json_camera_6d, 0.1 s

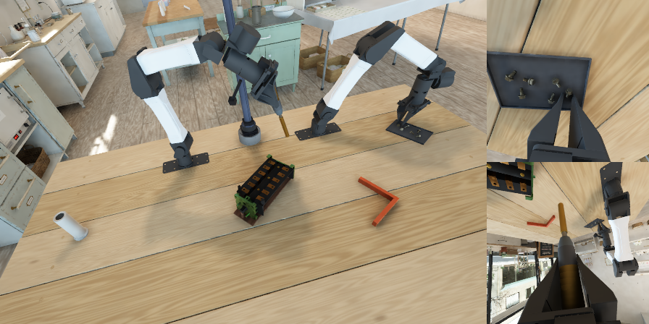R 101 -189 739, 86 43 27, 14 -71 69, 30. L 679 -169 1010, 13 69 71, -55 -55 63, 16. Camera 682, -11 -70 -70
{"right": {"position": [0.101, -0.189, 0.739], "rotation": [-0.490, 0.552, 0.674, 0.139, -0.714, 0.686], "gripper": 0.030}, "left": {"position": [0.679, -0.169, 1.010], "rotation": [-0.824, 0.475, -0.309, -0.552, -0.549, 0.627], "gripper": 0.016}}

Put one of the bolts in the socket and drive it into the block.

{"right": {"position": [0.101, -0.189, 0.739], "rotation": [-0.490, 0.552, 0.674, 0.140, -0.714, 0.686], "gripper": 0.025}, "left": {"position": [0.679, -0.169, 1.010], "rotation": [-0.825, 0.473, -0.309, -0.551, -0.551, 0.627], "gripper": 0.016}}
